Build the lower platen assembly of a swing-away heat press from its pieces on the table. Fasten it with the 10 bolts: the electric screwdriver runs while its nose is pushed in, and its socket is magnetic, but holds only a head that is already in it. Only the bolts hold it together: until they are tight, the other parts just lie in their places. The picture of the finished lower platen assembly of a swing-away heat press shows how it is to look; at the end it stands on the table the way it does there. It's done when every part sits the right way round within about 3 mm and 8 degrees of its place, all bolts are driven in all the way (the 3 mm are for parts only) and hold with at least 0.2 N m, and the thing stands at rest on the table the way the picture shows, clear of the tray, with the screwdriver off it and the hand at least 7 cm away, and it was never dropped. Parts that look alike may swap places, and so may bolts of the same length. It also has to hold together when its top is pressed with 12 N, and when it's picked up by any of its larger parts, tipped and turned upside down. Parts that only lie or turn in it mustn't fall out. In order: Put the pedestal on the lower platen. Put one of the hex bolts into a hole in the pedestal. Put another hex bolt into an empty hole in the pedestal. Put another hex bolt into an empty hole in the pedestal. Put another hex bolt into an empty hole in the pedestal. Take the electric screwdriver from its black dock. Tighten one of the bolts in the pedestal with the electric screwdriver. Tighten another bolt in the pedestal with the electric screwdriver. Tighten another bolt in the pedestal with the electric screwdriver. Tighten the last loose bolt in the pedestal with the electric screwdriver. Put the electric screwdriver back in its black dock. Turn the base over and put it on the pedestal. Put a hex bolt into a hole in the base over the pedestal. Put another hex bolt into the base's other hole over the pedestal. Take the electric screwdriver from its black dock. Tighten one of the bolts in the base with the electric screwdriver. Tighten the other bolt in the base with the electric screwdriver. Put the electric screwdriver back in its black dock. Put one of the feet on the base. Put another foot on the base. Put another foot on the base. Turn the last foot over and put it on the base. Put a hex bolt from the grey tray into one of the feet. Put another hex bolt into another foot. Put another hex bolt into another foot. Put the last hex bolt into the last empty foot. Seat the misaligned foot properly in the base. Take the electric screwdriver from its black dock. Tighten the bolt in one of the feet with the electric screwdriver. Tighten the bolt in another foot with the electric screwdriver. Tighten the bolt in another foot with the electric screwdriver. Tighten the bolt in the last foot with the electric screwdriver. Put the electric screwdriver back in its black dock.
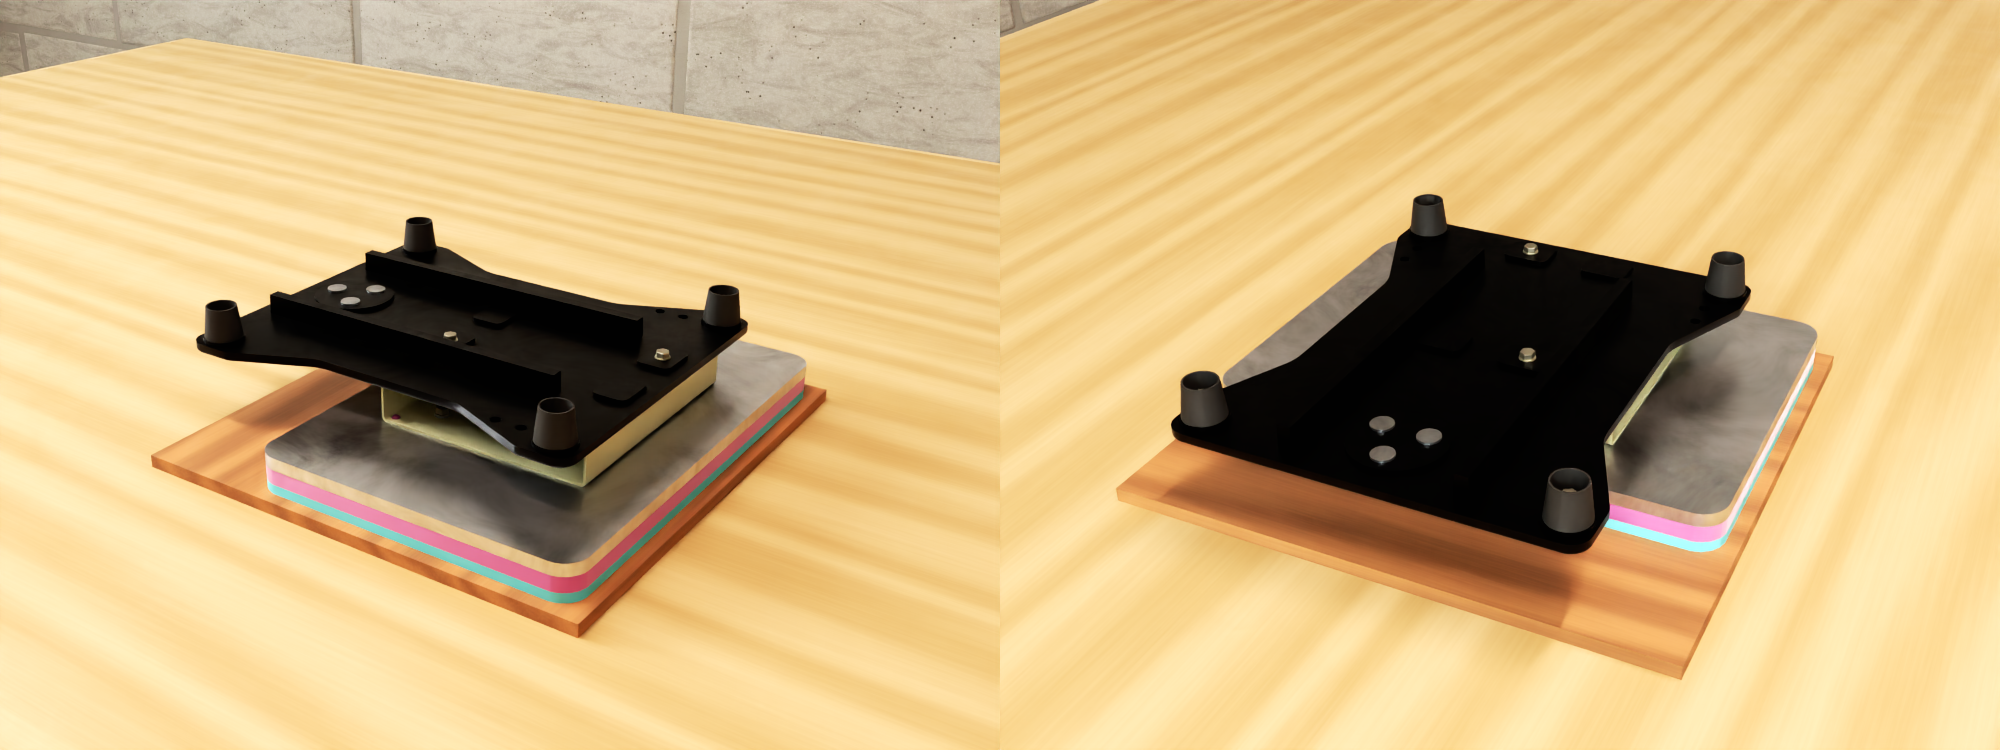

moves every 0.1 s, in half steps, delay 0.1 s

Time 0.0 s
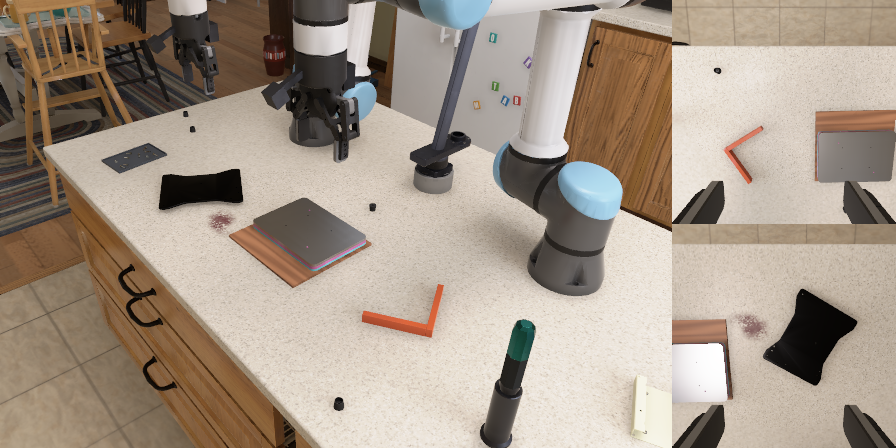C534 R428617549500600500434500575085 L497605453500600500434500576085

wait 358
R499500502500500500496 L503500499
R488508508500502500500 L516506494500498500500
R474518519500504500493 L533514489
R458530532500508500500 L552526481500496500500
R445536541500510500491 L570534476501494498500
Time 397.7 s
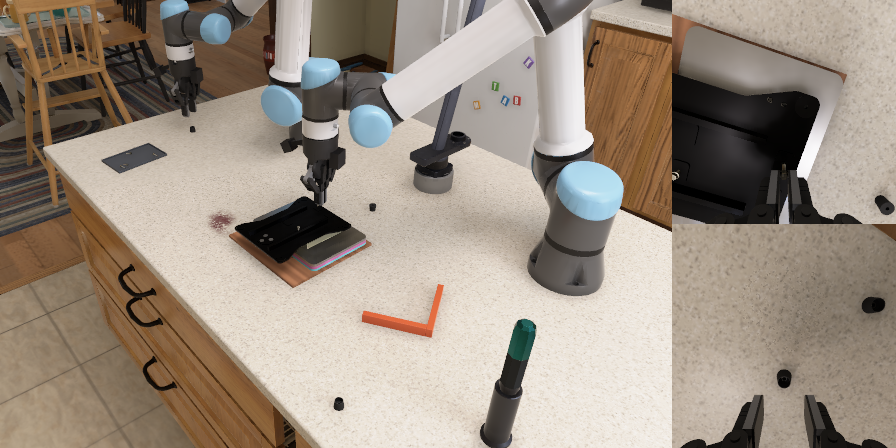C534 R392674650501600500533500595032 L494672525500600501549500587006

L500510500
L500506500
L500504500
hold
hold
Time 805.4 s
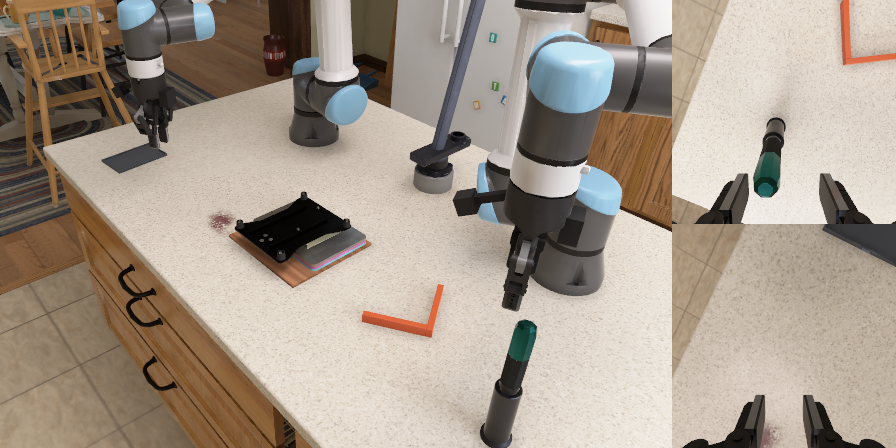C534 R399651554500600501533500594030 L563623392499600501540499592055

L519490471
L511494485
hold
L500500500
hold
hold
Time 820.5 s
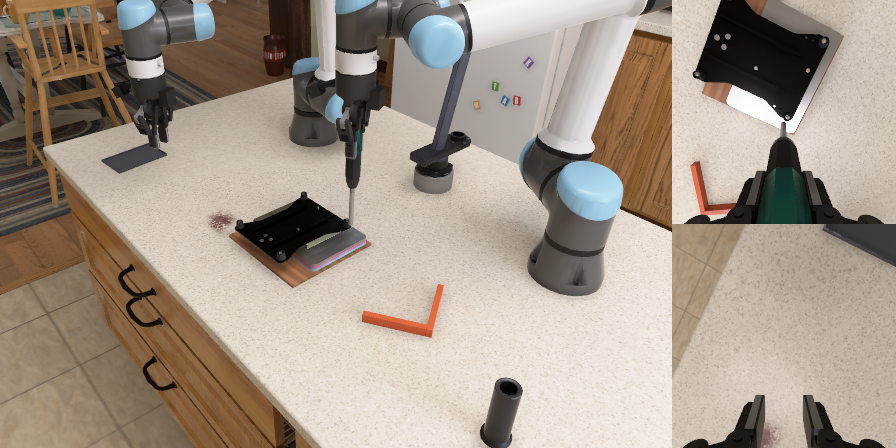C534 R399651554500600501533500594030 L511631506501600500538500592028

L497498503
L497498503
hold
hold
hold
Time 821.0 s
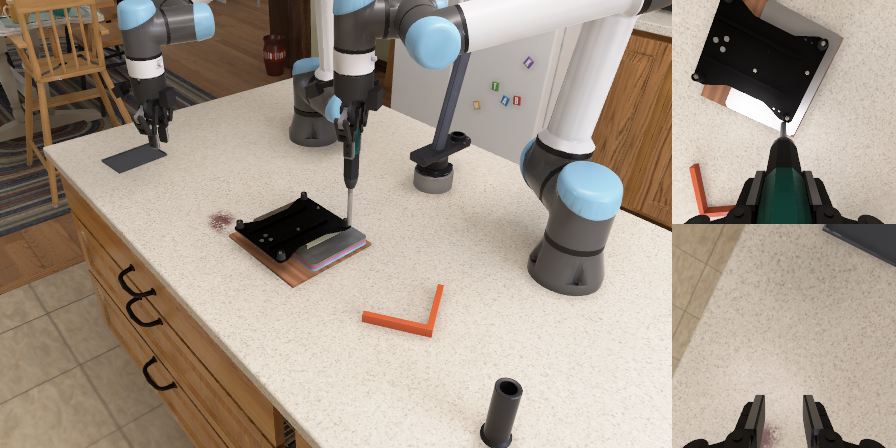C534 R399651554500600501533499594030 L511631507501600500538500592028

hold
hold
hold
hold
L500496500
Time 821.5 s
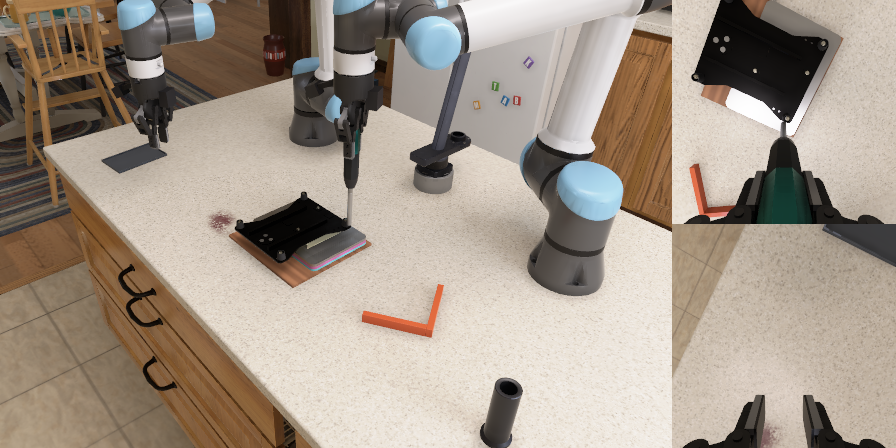C534 R399651554500600501533499594030 L511631507501600500538500592028

L499488502
L498476504
L492468508
L488466512
L485472513
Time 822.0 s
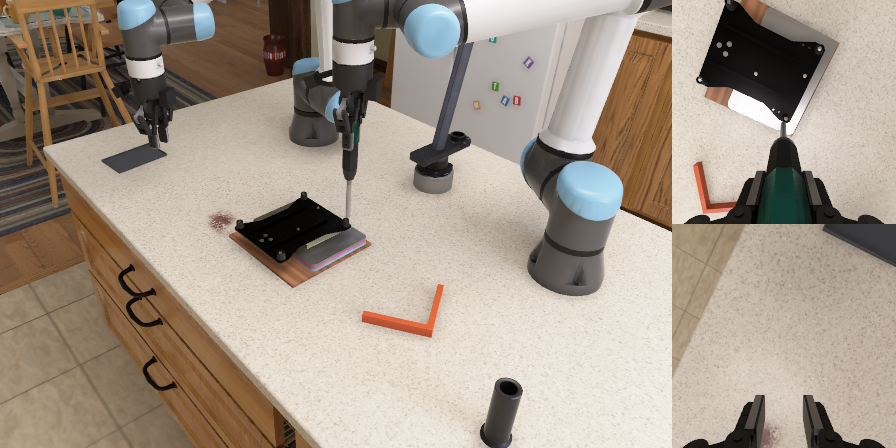C534 R399651554500600501533499594030 L510626508501600500538500592028

L488478512
L492486508
hold
hold
hold
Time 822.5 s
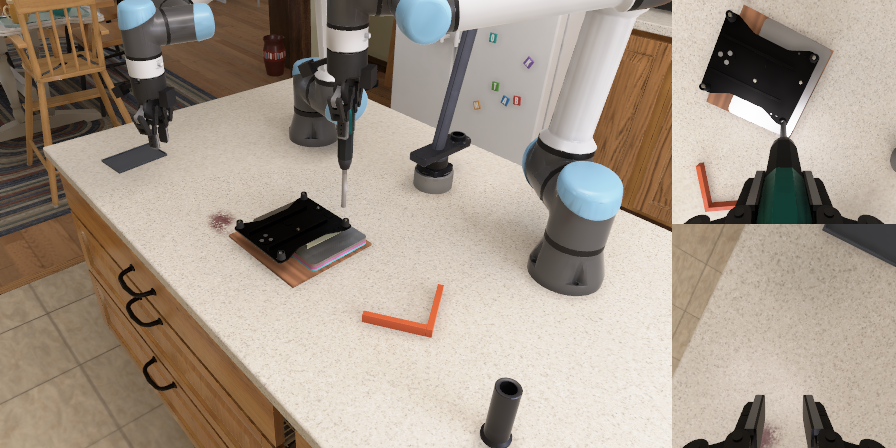C534 R399651554500600501533499594030 L508622510501600500538500592028

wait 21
L503502499
L503506497
L503508497
L505508498
L504508500
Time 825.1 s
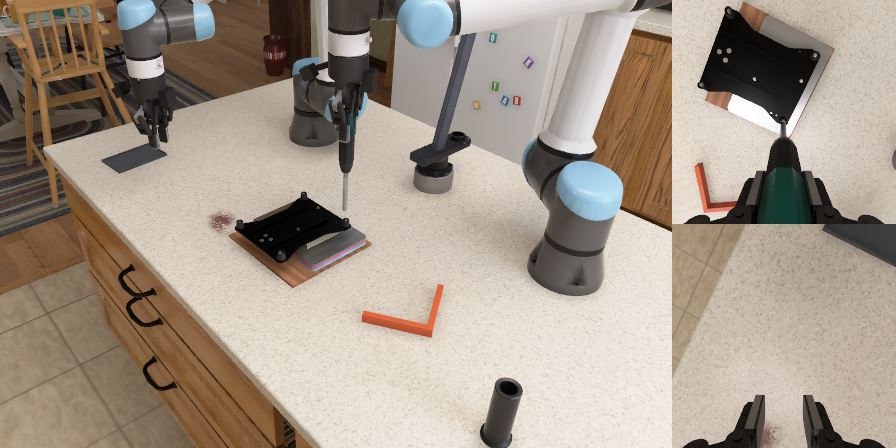C534 R399651554500600501533500594030 L508624510501600500538499592028

L503508499
L503508499
L501508498
L500508500
L500508500
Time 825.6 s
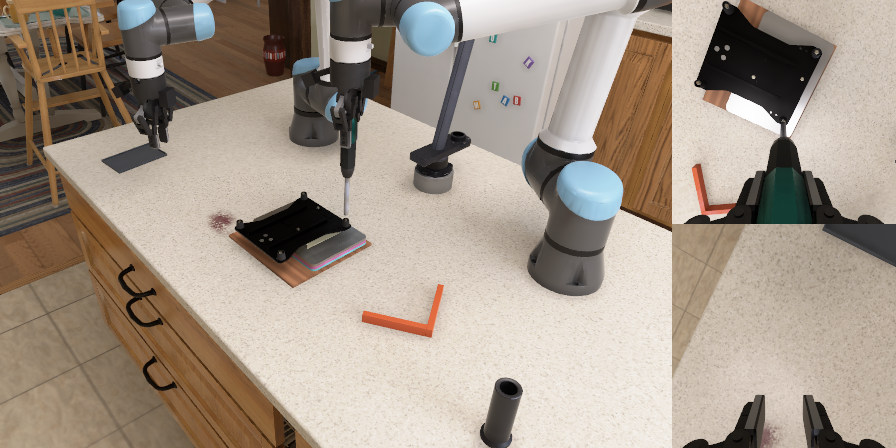C534 R399651554500600501533500594030 L509627509501600500538499592028

L500508500
L500510500
L500510500
L500508500
L500508500
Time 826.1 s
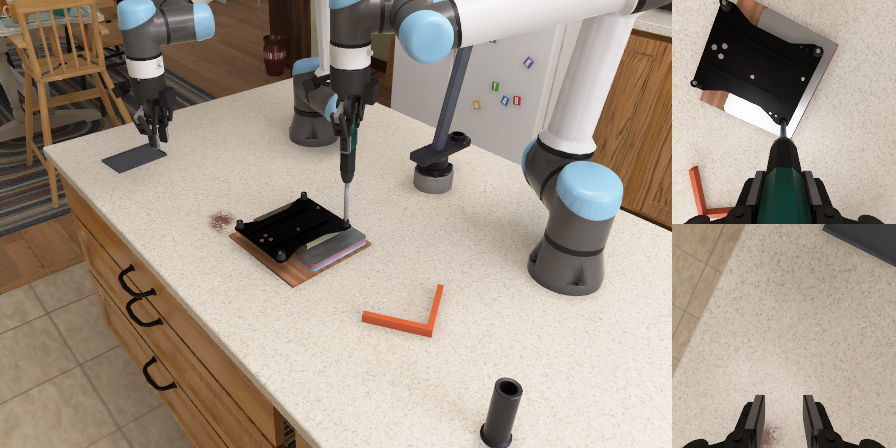C534 R399651554500600501533500594030 L509630509501600500538500592028

L500508500
L500510500
L500510500
L500512500
L500512500
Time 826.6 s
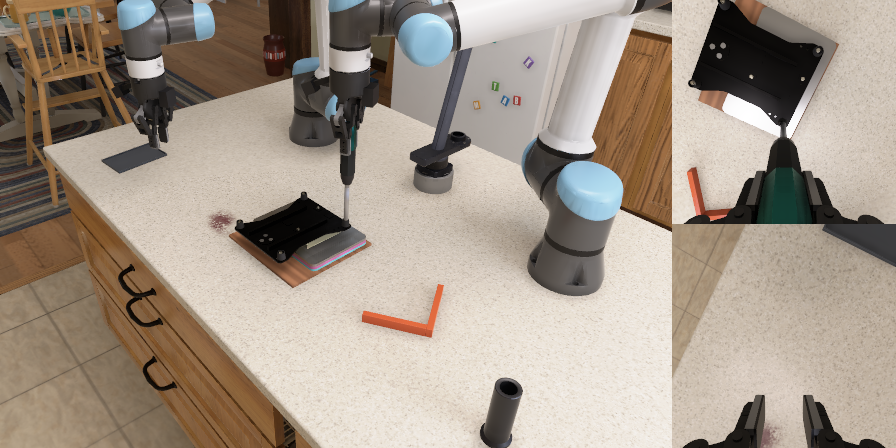C534 R399651554500600501533500594030 L509631509501600500538499592028

L500512500
hold
hold
L500514500
hold
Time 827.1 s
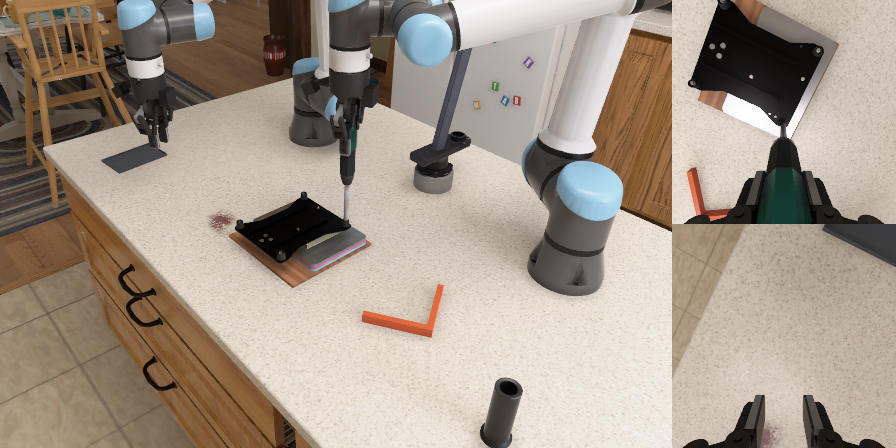C534 R399651554500600501533500594030 L509631509501600500538499592028

L500498500500500500500
hold
hold
hold
hold
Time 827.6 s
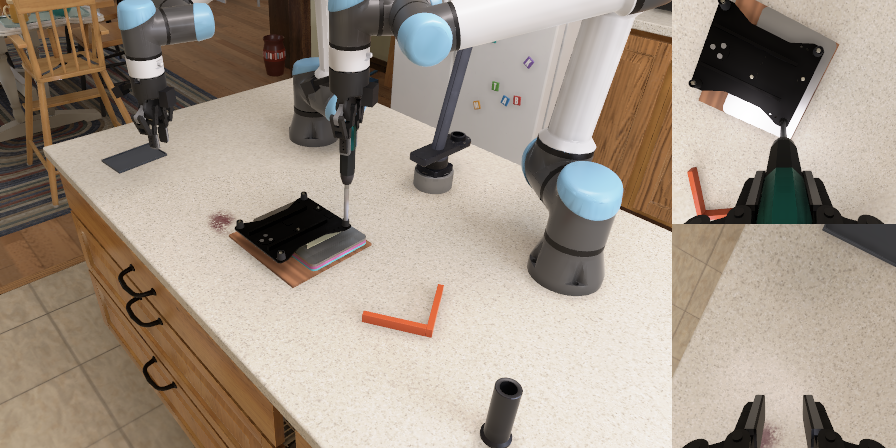C534 R399651554500600501533499594030 L509631509501600500538499592028

hold
L500500500
L500494500
L500486500
L497474501
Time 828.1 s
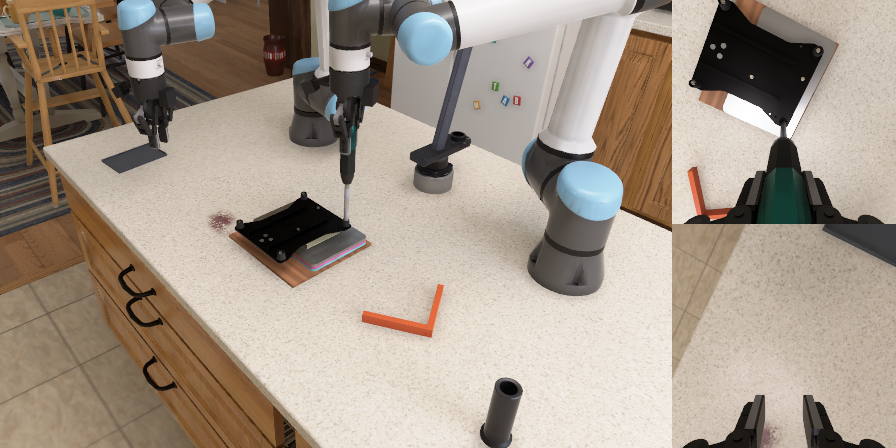C534 R399651554500600501533499594030 L509630509501600500538499592028

L495466502
L492466503
L492474503
L495486502
hold
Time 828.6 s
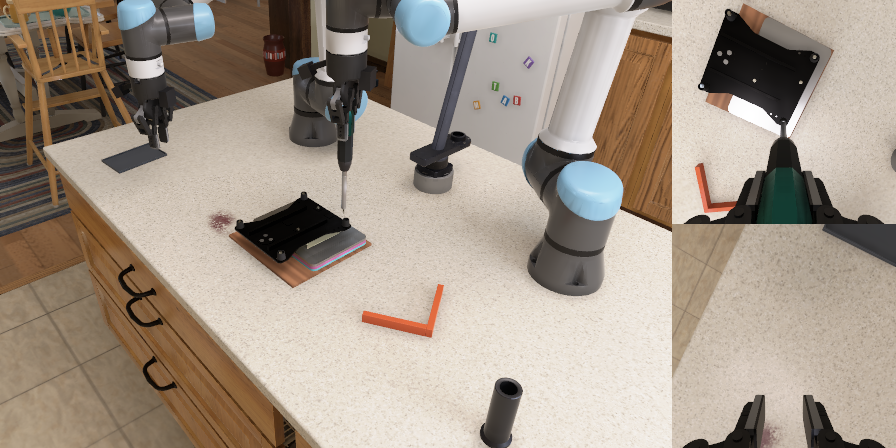C534 R399651554500600501533499594030 L507623510501600500538499592028

hold
hold
hold
hold
hold
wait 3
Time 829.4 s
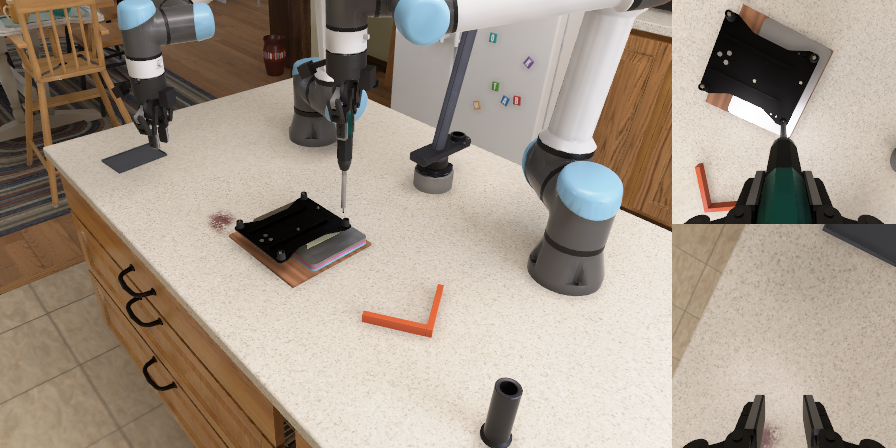C534 R399651554500600501533499594030 L507623510501600500538499592028

hold
hold
hold
hold
hold
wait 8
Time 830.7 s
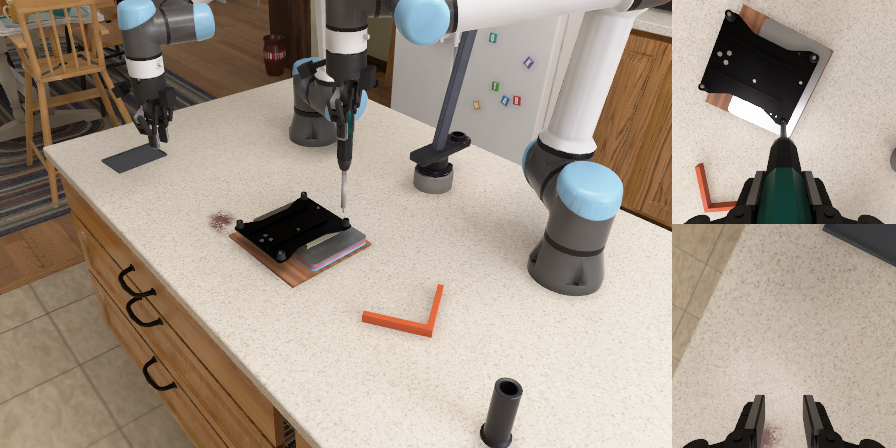C534 R399651554500600501533499594030 L507623510501600500538499592028

hold
hold
hold
hold
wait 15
L501498498
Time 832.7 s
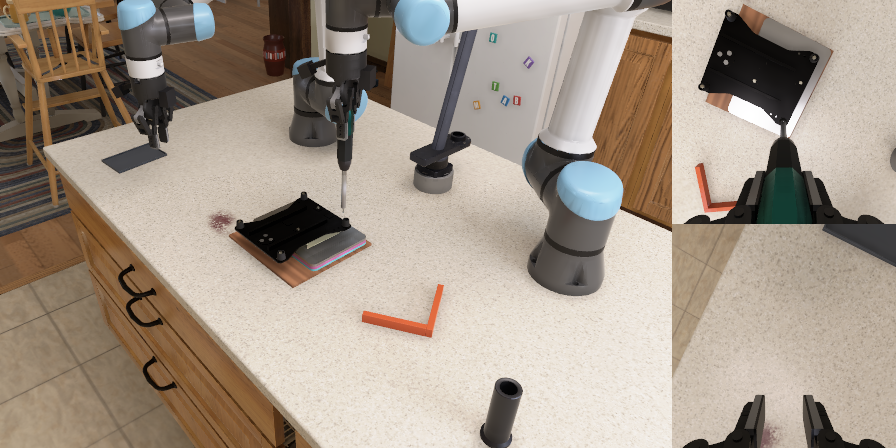C534 R399651554500600501533499594030 L507623510501600500538499592028

L503500497
L505504498
L505506498
L505508498
L503508497
